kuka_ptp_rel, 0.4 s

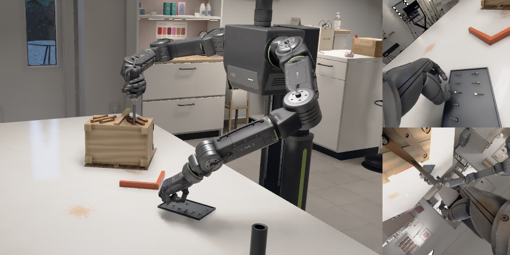R joints 67 62 -79 108 -31 29 8, 530 -102 286, 78 60 -15, -62 76 -21, 0, tips 15 42 101, 23 44 103, 4 30 99, -11 39 103, -23 40 91. L joints 51 56 -80 79 98 -29 -17, 534 276 24, -11 -20 -97, -88 47 0, 3, tips 15 -28 90, 15 -51 91, 6 -37 62, -9 -34 55, -18 -33 50. Torso joints 748. Base. Camera 1152 1483 622, -47 -84 -26, -88 48 4

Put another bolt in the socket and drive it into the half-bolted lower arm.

R: PTP_REL {A1 0.06, A2 -0.01, A3 -0.05, A4 0.07, A5 -0.07, A6 -0.07, A7 0.09}
R: SET_index({index_x -0.1, index_y 0.6, index_z -0.4})
R: SET_little({little_x 0.9, little_y -0.4, little_z -0.2})
L: PTP_REL {A1 -0.03, A2 0.04, A3 0.03, A4 0.01, A5 0.07, A6 0.01, A7 -0.08}
L: GRIP(3.8)
